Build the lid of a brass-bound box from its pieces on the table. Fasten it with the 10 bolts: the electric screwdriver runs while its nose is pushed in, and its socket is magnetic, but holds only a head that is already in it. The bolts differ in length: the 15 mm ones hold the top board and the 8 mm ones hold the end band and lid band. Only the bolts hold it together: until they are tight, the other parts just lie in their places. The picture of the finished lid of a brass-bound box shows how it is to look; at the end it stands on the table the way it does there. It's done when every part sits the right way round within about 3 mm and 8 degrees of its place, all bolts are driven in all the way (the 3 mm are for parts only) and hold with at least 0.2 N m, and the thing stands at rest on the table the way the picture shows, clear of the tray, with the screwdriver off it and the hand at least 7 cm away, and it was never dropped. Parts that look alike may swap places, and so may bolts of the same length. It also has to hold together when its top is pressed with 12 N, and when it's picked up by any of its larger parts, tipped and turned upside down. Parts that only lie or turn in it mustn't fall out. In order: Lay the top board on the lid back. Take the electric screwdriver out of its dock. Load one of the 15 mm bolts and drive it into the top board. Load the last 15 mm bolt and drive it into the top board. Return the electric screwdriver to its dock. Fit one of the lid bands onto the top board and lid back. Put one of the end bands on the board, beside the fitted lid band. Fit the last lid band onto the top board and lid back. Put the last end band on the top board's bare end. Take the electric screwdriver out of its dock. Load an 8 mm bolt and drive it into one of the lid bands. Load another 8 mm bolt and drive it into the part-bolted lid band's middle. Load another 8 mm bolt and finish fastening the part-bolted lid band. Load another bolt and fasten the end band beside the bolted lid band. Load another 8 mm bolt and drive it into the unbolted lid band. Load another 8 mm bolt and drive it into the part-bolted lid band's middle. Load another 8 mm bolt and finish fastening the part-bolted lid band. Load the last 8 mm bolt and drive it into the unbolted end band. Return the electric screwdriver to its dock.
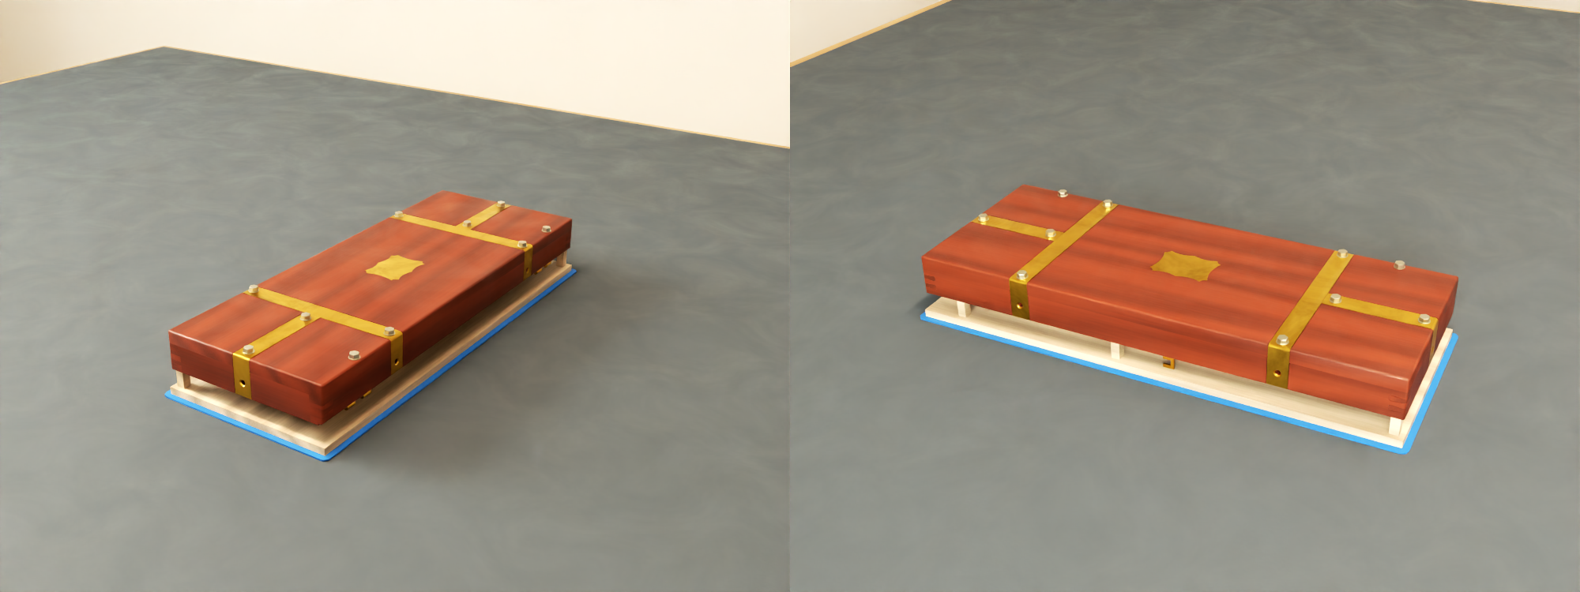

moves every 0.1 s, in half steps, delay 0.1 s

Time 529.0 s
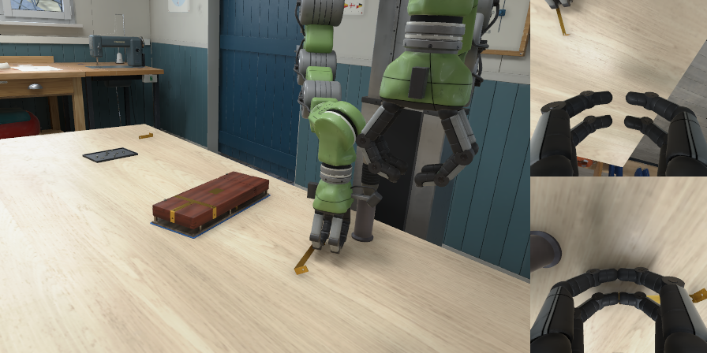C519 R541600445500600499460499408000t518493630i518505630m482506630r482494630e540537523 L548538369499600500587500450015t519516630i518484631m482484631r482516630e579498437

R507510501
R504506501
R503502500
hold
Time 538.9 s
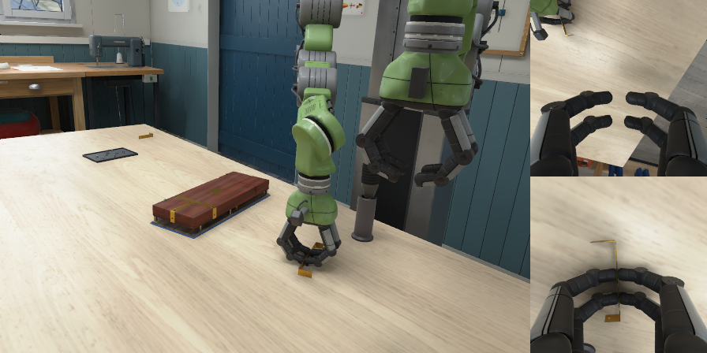C519 R528602435499600500409499541000t518493630i518505630m482506630r482494630e535528511 L548538369499600500587500450015t519516630i518484631m482484631r482516630e579499437

Rm500495498
Rr500505498
hold
hold
Rm500495497r500505497
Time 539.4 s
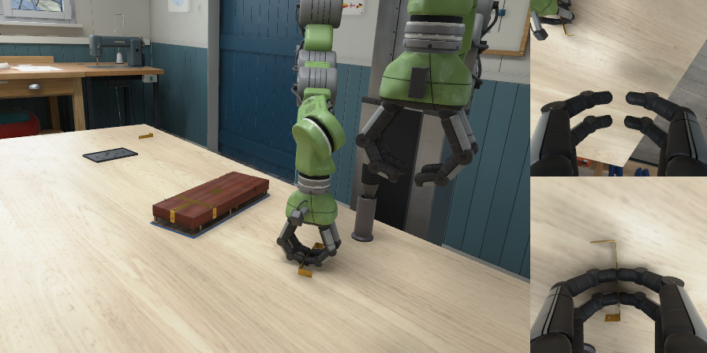C519 R528602435499600500409499541000t518492630i518505630m482506630r482494630e535528511 L548538369499600500587500450015t519516630i518484631m482484631r482516630e579499437

hold
hold
hold
hold
hold
hold
Ri500496498
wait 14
R500494503
R500488503
R500482503
R500482503
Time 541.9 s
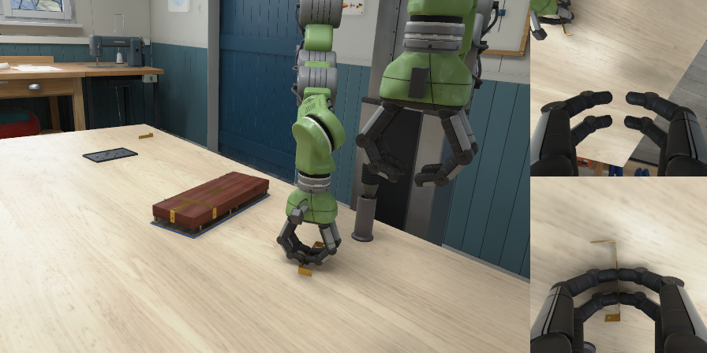C519 R528601435499600499409499541000t518493630i518505630m482506630r482494630e535528511 L548538369499600500587500450015t519516630i518484631m482484631r482516630e579499437

R499486502
R500492503
R500494503
hold
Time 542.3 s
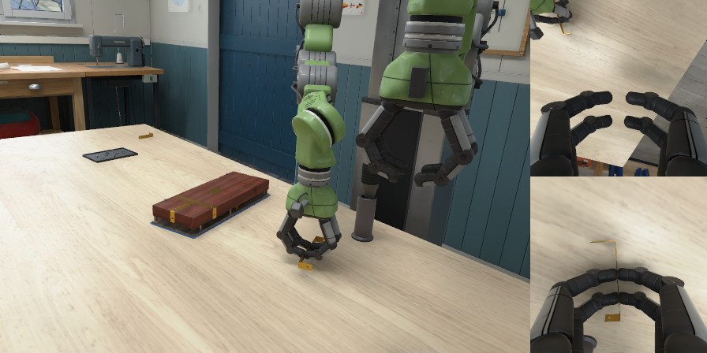C519 R528598435499600499409499541000t518493630i518505630m482506630r482494630e535527512 L548538369499600500587500450015t519516630i518484631m482484631r482516630e579499437

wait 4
R502500501 L500500503
Re498488493
R500500503e498480493
Re498476493
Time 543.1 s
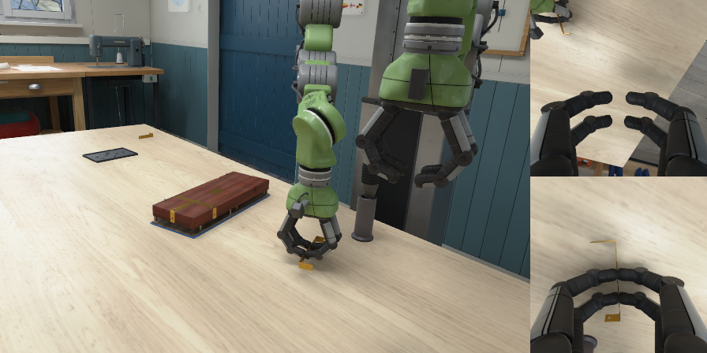C519 R528598435499600500409499540000t518493630i518505630m482506630r482494630e535526511 L548538369499600500587500450015t519516630i518484631m482484631r482516630e579499437

Re498476493 L502500504500498500500e500492500
R500498503e498476493
Re498478493
R500496503 L499498504
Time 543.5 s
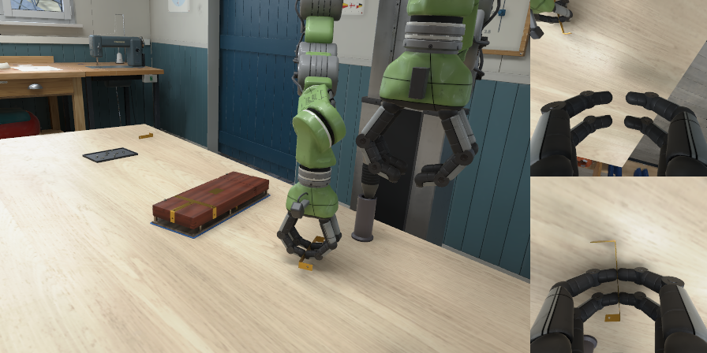C519 R528598435499600500409499541000t518493630i518505630m482506630r482494630e535521510 L548538369499600500587501451015t519516630i518484631m482484631r482516630e579497437

Re498488496 Le500490500
L500496503
hold
hold
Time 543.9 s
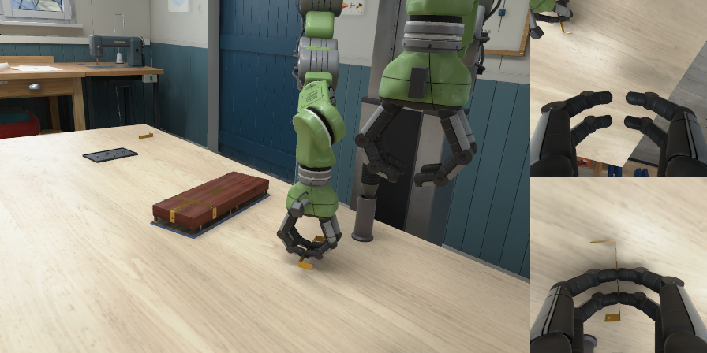C519 R528598435499600500409499541000t518493630i518505630m482506630r482494630e535518510 L548538369499600500587500451015t519516630i518484631m482484631r482516630e579495437

hold
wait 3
Rm500494496
hold
hold
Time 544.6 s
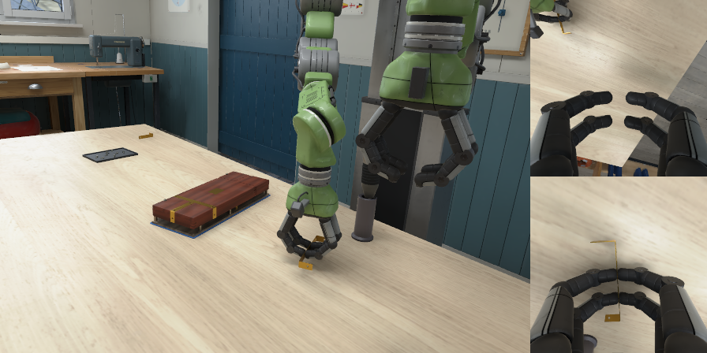C519 R528598435499600500409499541000t518493630i518505630m482506630r482494630e535518510 L548538369499600500587500451015t519516630i518484631m482484631r482516630e579496437

Rm500495497
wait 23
R500488503497496500500
R497474503496490502500e501504511
R493452505493482502500
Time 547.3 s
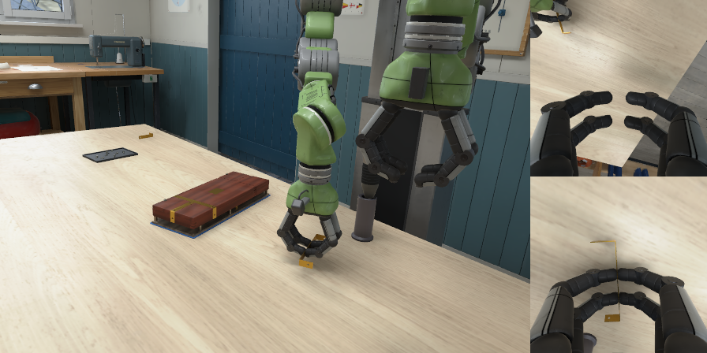C519 R528596435499600498408500539000t518493630i518505630m482506630r482494630e535518511 L548538369499600500587501451015t519516630i518484631m482484631r482516630e579496437

R492430506489474504500
R491414508488466505500
R488408508485460505500
R486408507483458507500
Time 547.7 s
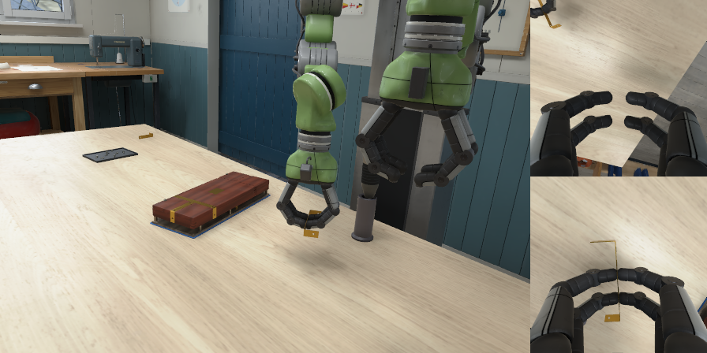C519 R526581435497599489402499518000t518493630i518505630m482506630r482494630e535518518 L548538369499600500587501451015t519516630i518484631m482484631r482516630e579496437

R486414504482456508500e498500530
R483428504482454511500
R482444506483452514500
R483462507483454514500
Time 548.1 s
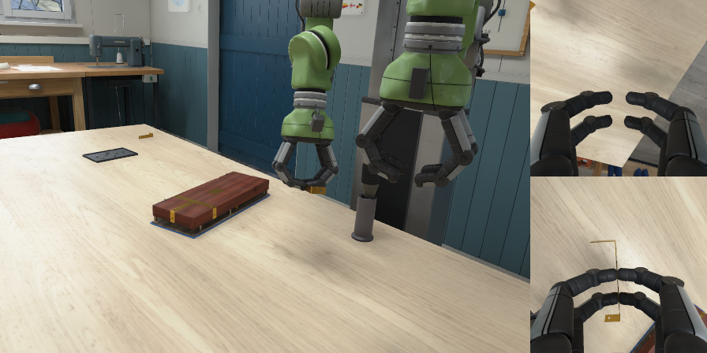C519 R522564436496596474401492485000t518493630i518505630m482506630r482494630e535518526 L548538369499600500587501451015t519516630i518484631m482484631r482516630e579496437

R483480507484456515500
R485490505483458517500
R486496504481458518500 L499498504
R485500505482458521500 L495500506503500503500
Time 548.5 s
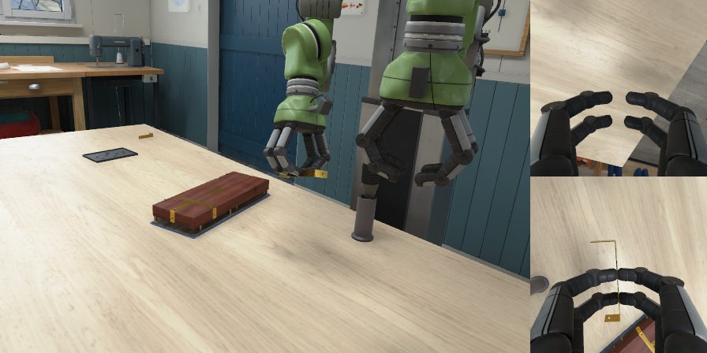C519 R519560436496592460413477456000t518493630i518505630m482506630r482494630e535522533 L548538369499600500587501451015t519516630i518484631m482484631r482516630e579496437

R486502507483460522500 L488502511509498505500t500502501i500498500m500498500r500502501
R486500507483460522500 L469508518518494507500t500507501i500492500m500493500r500508501
R485500505482462524500 L450514528528490511500t500513501i500487500m500487500r500513501e481482470
R485500505482462527500 L438520544537486516500t500516503i500483503m500483503r500517503e481492470
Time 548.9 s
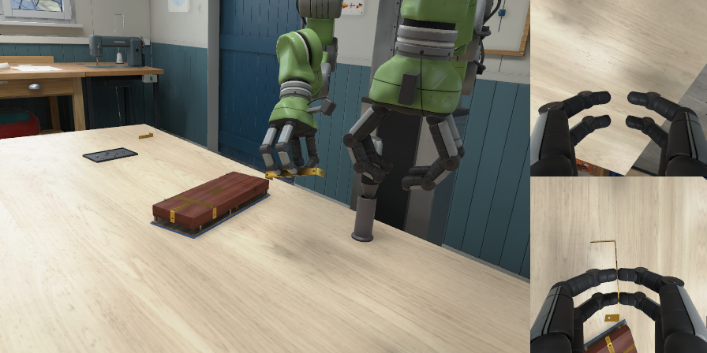C519 R516560437495584446439454435000t518493630i518505630m482506630r482494630e535530542 L541540373494599513589511455028t519522631i518478631m482478631r482522631e577493434

R485500505482462527500e504522532 L433520559541484517500t500515508i500482510m500482510r500518510
R483498504482464530500 L440516570541486517500t500516515i500485514m500485514r500515514
R485500505481466531500 L449516580540486518500t500518512i500483511m500483511r500517511
R488504508482466532500 L455522583540486518500t500519507i500482506m500482506r500518506
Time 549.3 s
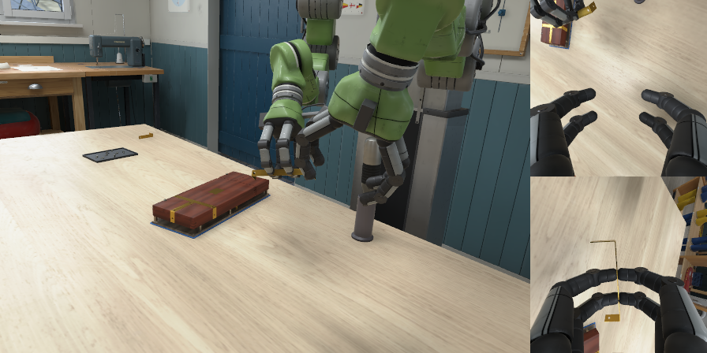C519 R512560437494576435466438430000t518493630i518505630m482506630r482494630e535533548 L529544385482591537590531470066t519541643i518459642m482459643r482541643e575491431

R486500507482468532500 L456522578540486518500t500519501i500481502m500481502r500519502e501542508
R485506505483468535500e506522529 L456526578542486518500t500518500i500481501m500481501r500519501
R483510504483468538500 L459528581545484518500t500517499i500481500m500481500r500519500e505556515
R483514504482470540500e508516531 L469524584545484518500t499510500i500487500e515566529
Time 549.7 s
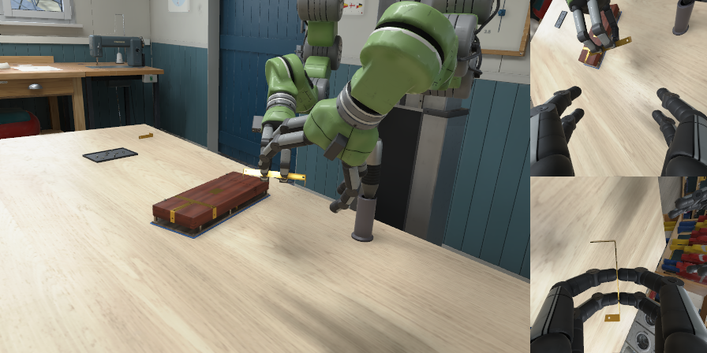C519 R509560437493565425501425434000t518493630i518505630m482506630r482494630e537539554 L519548403466573559587548491113t519565647i518436647m482436647r482564647e575499434

R486522507482472540500 L484528592545484518500t499506500
R485516505482474540500 L492522588538486517500t500503500
R486520507484474539500 L495530583531490513500
R486512504483476538500 L488528569519494509500
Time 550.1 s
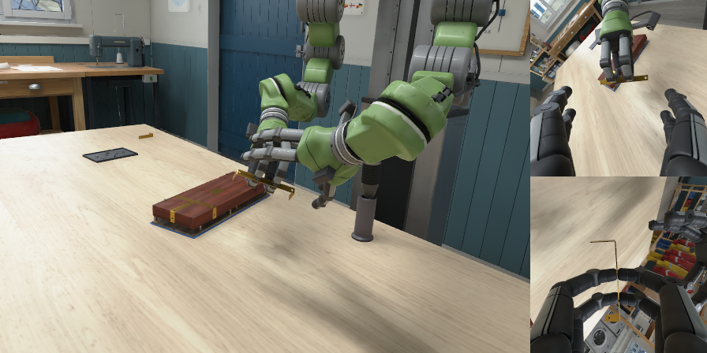C519 R506565438493553416536422448000t518493630i518505630m482506630r482494630e538543560 L515554421451548573581557516126t518574647i518426646m482426646r482574646e580512442

R488510505484480534500 L481526555509498505500
R490506505489486525500 L482518540503500503500t500499500
R495502503493492518500 L488512524
R499500502 L494504513
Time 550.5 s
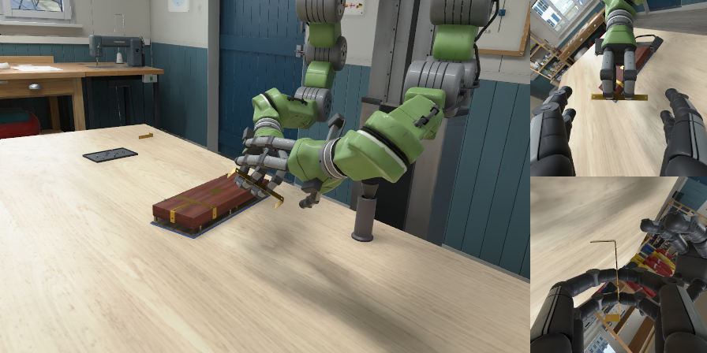C519 R503566438494543410558429461000t518493630i518505630m482506630r482494630e540547564 L511558432449542575579558521126t519574646i518426646m482426646r482574646e581519450

hold
R502498501500498500500
hold
hold
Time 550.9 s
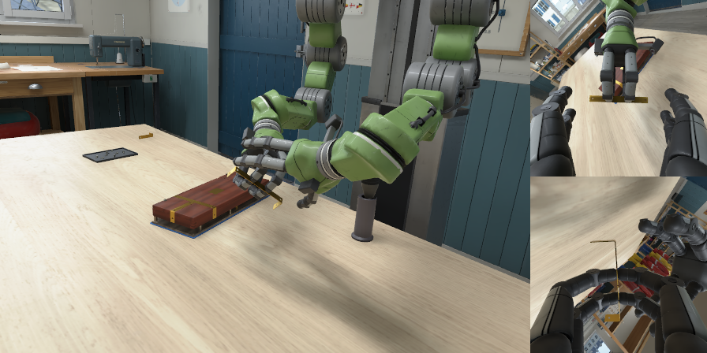C519 R503566438494542410561430463000t518493630i518505630m482506630r482494630e540547564 L511559433449542575579558521126t519574646i518426646m482426646r482574646e581520451

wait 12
Lt500499500i500501500m500502500r500499500
L499500507t500497501i500504502m500504502r500496502
L497504513502500501500t500493502i500510503m500510503r500490503
L492508522500500503500t500492503i500512504m500512504r500488504e501520514
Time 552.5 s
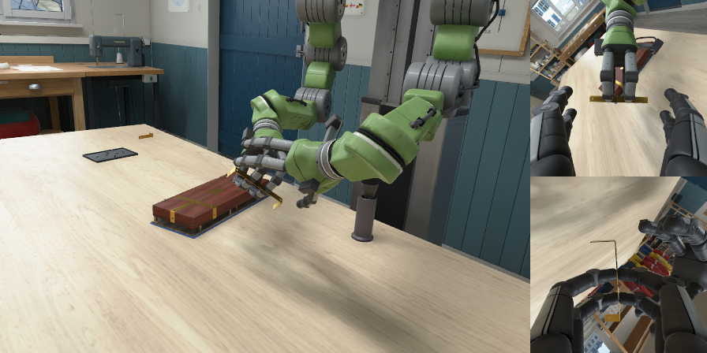C519 R503566438494542410561430463000t518493630i518505630m482506630r482494630e540547564 L511559433449542575579558521126t519573647i518427647m482428647r482573647e581520452

L485512529499500504500
L484512531t500496501i500506501m500506501r500494501
L488510526500498503500
L491508519t500507497i500490496m500490496r500510496
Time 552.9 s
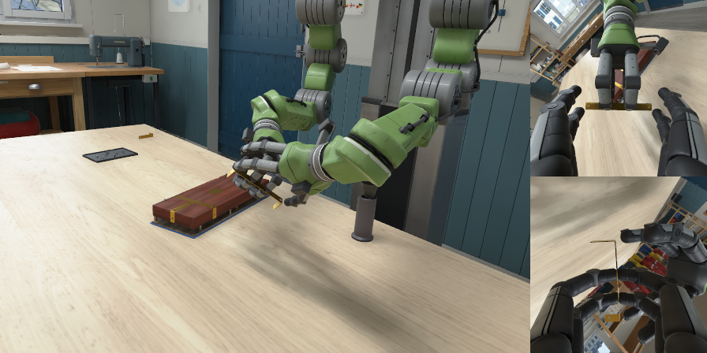C519 R503566438494542410561430463000t518493630i518505630m482506630r482494630e540548564 L508561438448541575577560521110t519565650i518438650m482439650r482562650e582524455

Rr500506497 L494506516i500489496m500488496
Rt500503498 L494504513m500489496r500510496
L496502507t500502499m500496498r500504498
L499502504m500499500r500501500
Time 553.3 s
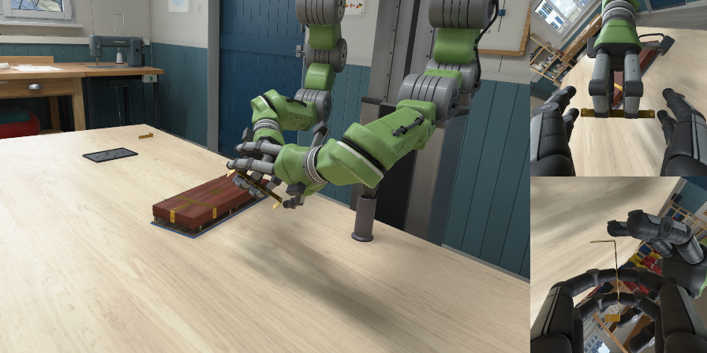C519 R503566438494542410561430463000t518492630i518505630m482506630r482493630e540548564 L506563441447540574577560522125t519571647i518430647m482429647r482570647e582526457

Lm500501501
hold
Lr500499500
hold
Lt500499500i500501500
L500498503t500493500i500506500m500506500r500495500
L497500503t500489500i500511500m500511500r500489500
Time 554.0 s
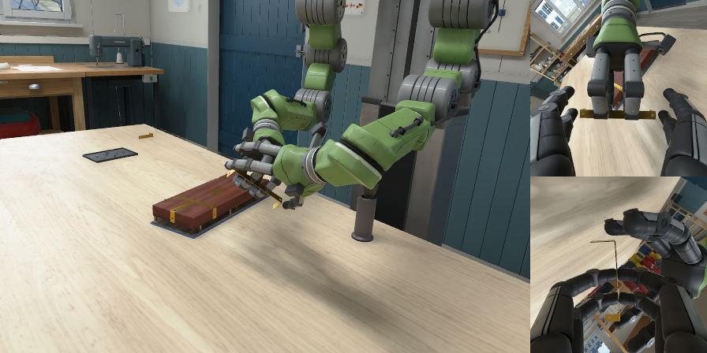C519 R503566438494542410561430463000t518492630i518505630m482506630r482494630e540548564 L506563442447540574577560522125t519571646i518430647m482429647r482571647e582526458

Lt500497501i500505501m500504501r500495501
Lt500496502i500508503m500508503r500491503
Lt500497502i500507503m500508503r500491503
Lt500494501i500509502m500510502r500489502
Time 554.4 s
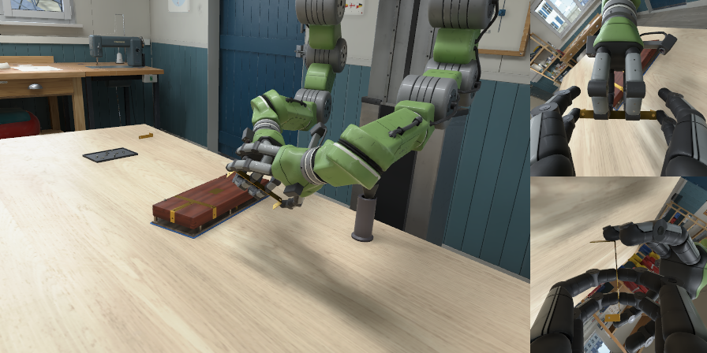C519 R503566438494542410561430463000t518492630i518505630m482506630r482493630e540548564 L505564442447540574577560522108t519563648i518439648m482435648r482565647e582526458

hold
Li500503500
Rt500502499i500497499m500496498r500504498
Rt500501499i500499499m500499499r500502499
Rt500499500i500501500m500501500r500499500
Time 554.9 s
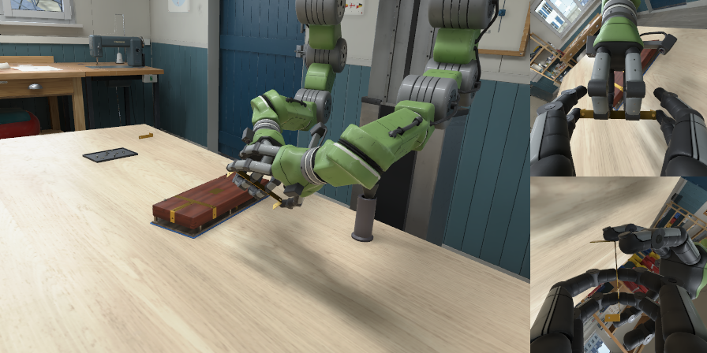C519 R503566438494542410561430463000t518492630i518505630m482506630r482493630e540548564 L505564442447540574577560522096t519558649i518446650m482435648r482564647e582526458

Rt500499500i500501500m500501500
Rt500498500i500502500m500502500r500498500
Rt500497500i500503500m500502500r500497500
Rt500494500i500507500m500506500r500493500
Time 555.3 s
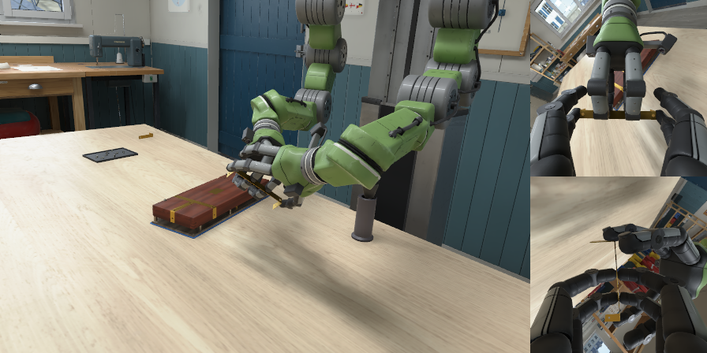C519 R503566438494542410561430463000t518490630i518507630m482508630r482492630e540548564 L505564442447540574577560522096t519558649i518446649m482435648r482564647e582526458

Rt500494500i500508500m500507500r500493500
Ri500507500
hold
hold
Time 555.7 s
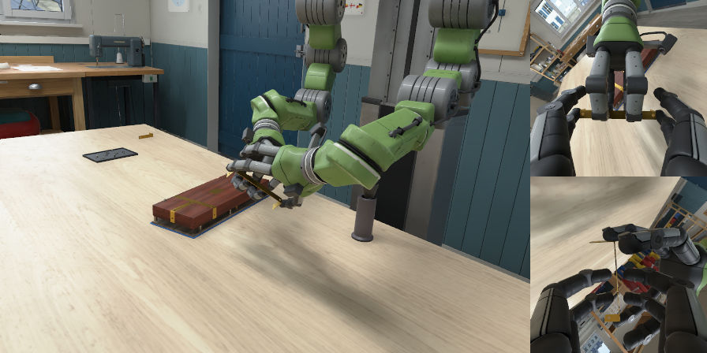C519 R503566438494542410561430463015t518484630i518515630m482514630r482485630e540548564 L505564442447540574577560522096t519558649i518446649m482435648r482564647e582526458

Rm500501500
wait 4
R503498505
R503494515
R503488527
R504480541
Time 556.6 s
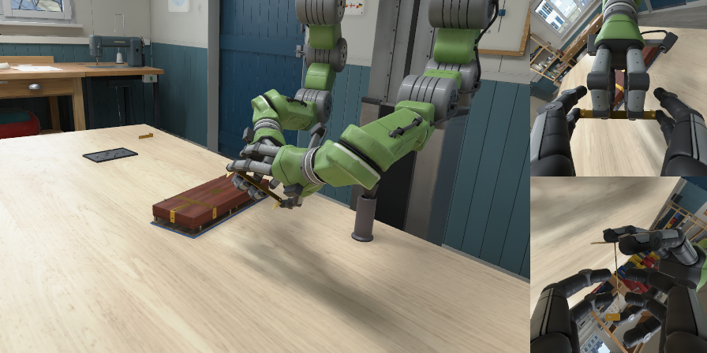C519 R504566439494542410561430463016t518484630i518516630m482516630r482484631e540548565 L505564442447540574577560522096t519558649i518446649m482435648r482564647e582526458

R507474553
R506476551
R504480538
R500490521
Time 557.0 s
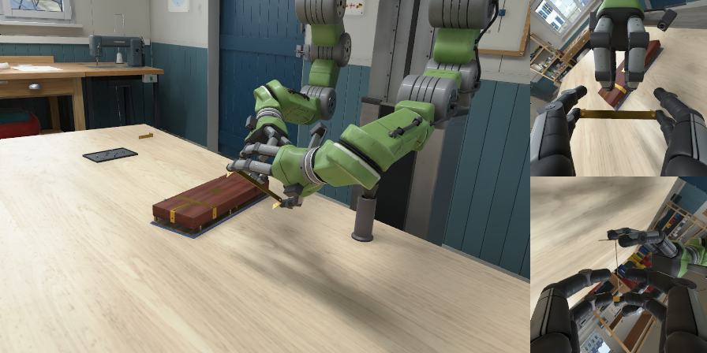C519 R505561449494542410561430463016t518484630i518516630m482516630r482484631e544546572 L505564442447540574577560522096t519558649i518446649m482435648r482564647e582526458

hold
hold
hold
hold
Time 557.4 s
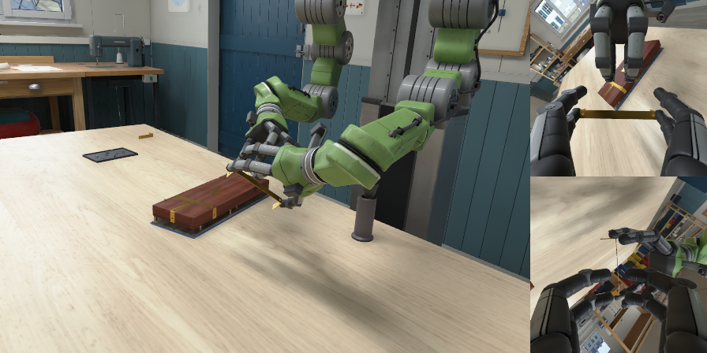C519 R504560452494542410561430463016t518484630i518516630m482516630r482484631e545546574 L505564442447540574577560522096t519558649i518446649m482435648r482564647e582526457

R503498503
hold
hold
hold
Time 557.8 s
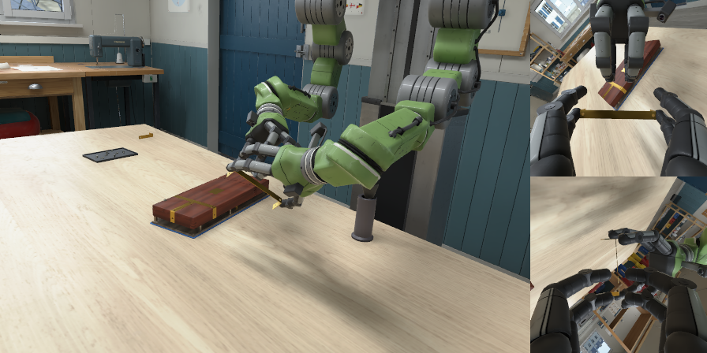C519 R505560452494542410561430463016t518484630i518516630m482516630r482484631e545546574 L505564442447540574577560522096t519558649i518446649m482435648r482564647e582526458

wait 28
R496498502
R490498505503502500500
R482498508505504497500
R474498509507504495500
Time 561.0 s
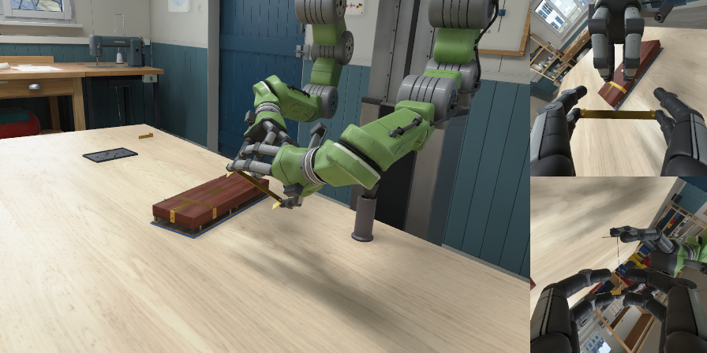C519 R503560452494544410560430461016t518484630i518516630m482516630r482484631e545546574 L505564442447540574577560522096t519558649i518446649m482435648r482564647e582526458

R468498509508504494500
R467498511511504494500
R467498511511504494500
R465496510510506495500
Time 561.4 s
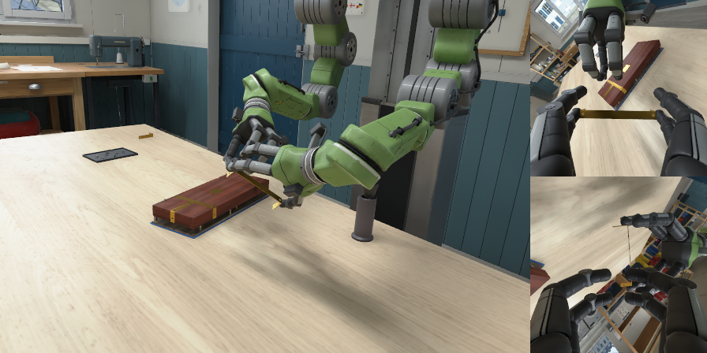C519 R496560454493550413556430455016t518484630i518516630m482516630r482484631e544545570 L505564442447540574577560522096t519558649i518446649m482435648r482564647e582526458

R465498510510506495500
R465500512511506494500
R467498514511504494500
R467496514510504495500
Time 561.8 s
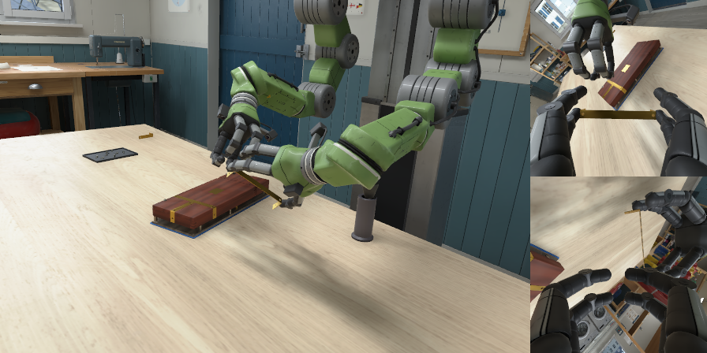C519 R488560456492556418550431448016t518484630i518516630m482516630r482484631e541544566 L505564442447540574577560522096t519558649i518446649m482435648r482564647e582526458

R467496514510506495500
R468496512510506495500 L500498503
R468498515508504494500 L498498506500502500500
R469498518508504494500 L493500508498502499500t500502499i500497499m500506501r500493501
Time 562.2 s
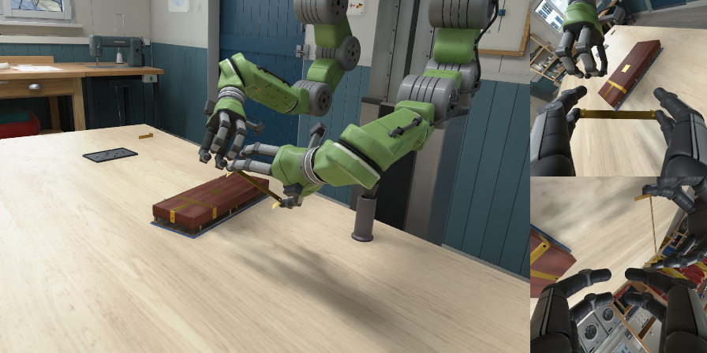C519 R481560459492562422546433442016t518484630i518516630m482516630r482484631e538542562 L505564442447540574577560522096t519558649i518446649m482435648r482564647e582526458

R470498519510506495500 L490500512495504496500t500501500i500499500m500509502r500491502
R470496519510506495500 L484500518494506495500r500490502
R473498522510504495500 L479502524492506493500t500499500i500501500m500510502
R475498523510504495500 L476504527492506493500t500499500
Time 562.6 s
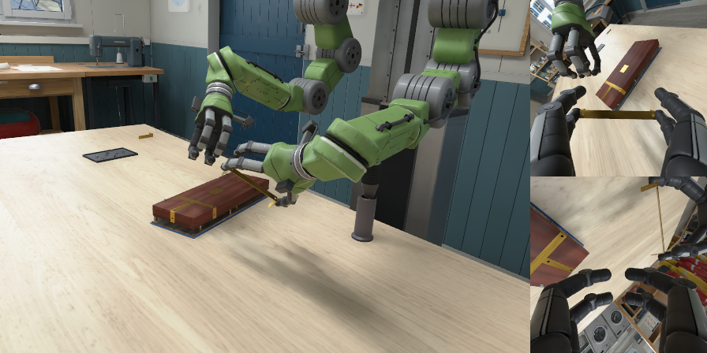C519 R474560463492568427540435435016t518484630i518516630m482516630r482484631e533540558 L501564445452545575580558517098t519559648i518445649m482435648r482564647e579526458

R472498526510504495500 L478504529492508493500
R472496526508504494500 L478504529492508493500
R473496525508504494500 L478504529491508492500
R476500524510504495500 L479502527491506492500
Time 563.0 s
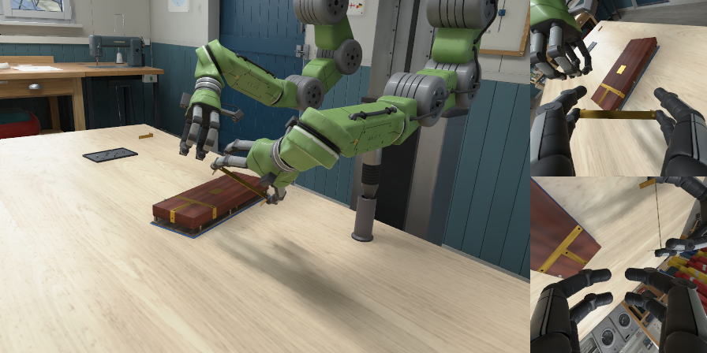C519 R468559468493572431536437431016t518484630i518516630m482516630r482484631e531538557 L497566451458551575583555510096t519559648i518446649m482435648r482564647e576525459

R475500526510506495500 L481502528492506493500
R475500526510506495500 L482504530491508495500
R473498525510504495500 L482502532491508495500
R473496525510504495500 L482500532491508492500
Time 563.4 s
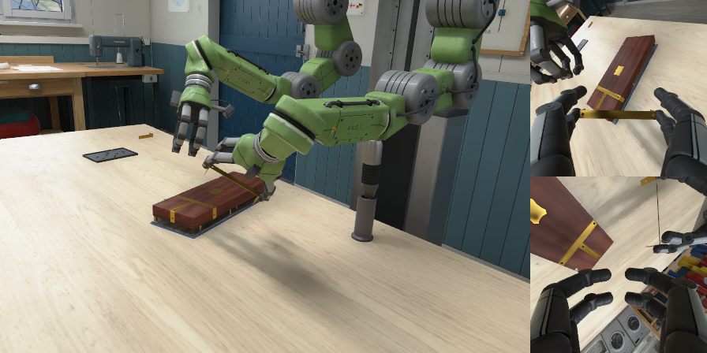C519 R463560473494577437531441425016t518484630i518516630m482516630r482484631e527536555 L493567457465558574586551501097t519559648i518446649m482435648r482564647e573525461

R476498524510504495500 L485502532491506492500
R478498526510504495500 L487504534492506493500
R476498527508504494500 L487504534492508493500
R475496526507504495500 L488502532492508493500
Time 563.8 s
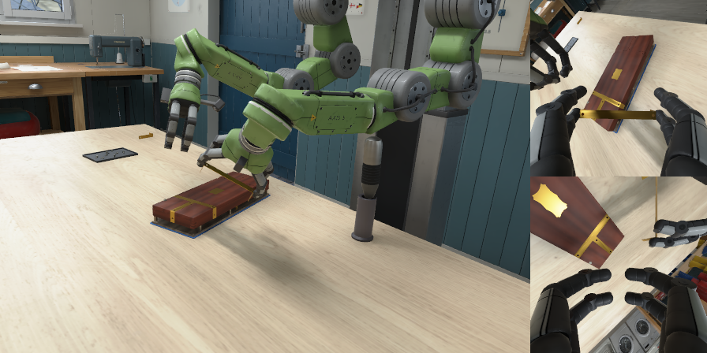C519 R457559479496581442526445421016t518484630i518516630m482516630r482484631e523533553 L489568464472564572589546494097t519559648i518446649m482435648r482564647e570524464

R475498526508506497500 L488504532492508493500
R473498525511506496500 L488504532491506492500
R473498525511506496500 L491504535491506492500
R476498524508506497500 L493504536492508493500
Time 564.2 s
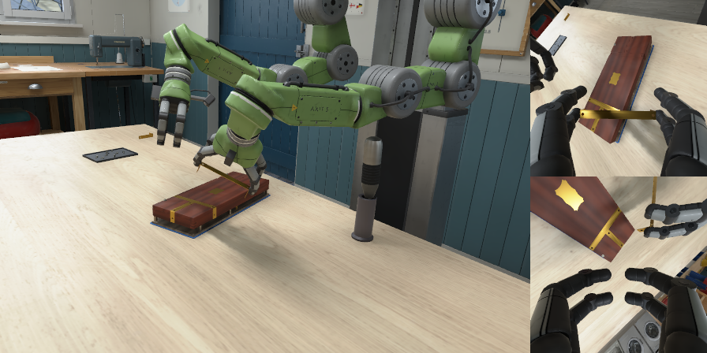C519 R451560484496585448521449416016t518484630i518516630m482516630r482484631e519531552 L487569471480570569591540486097t519559648i518446649m482435648r482564647e566523466

R476498524507506498500 L493504536492508493500
R476498524510506498500 L494504534492508493500
R478496523510506498500 L495504536492508493500
R476496524510506498500 L495502536491508492500
